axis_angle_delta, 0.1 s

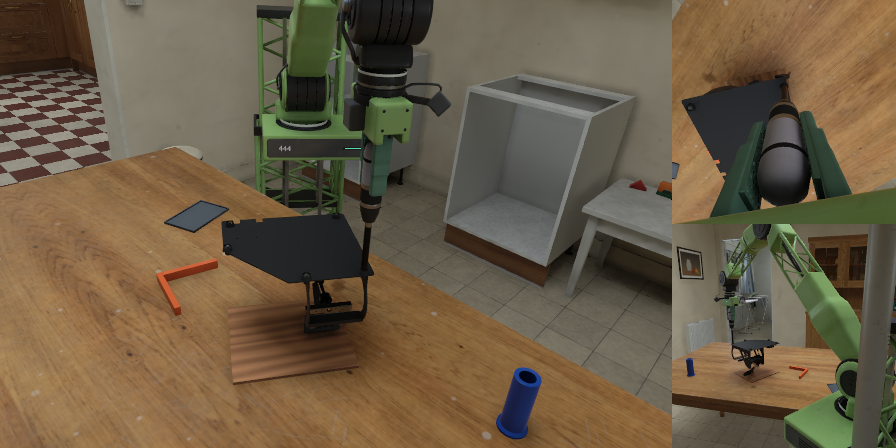R 933 19 344, 0 1 -100, 99 13 0, 31. Base. Camera 1568 -140 643, -86 15 -48, 14 99 5

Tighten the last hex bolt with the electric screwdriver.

position: 0.0 0.0 -0.3; rotation: -0.96 0.27 -0.01 0.2; gripper: 0.0
base: 0.0 0.0 0.0
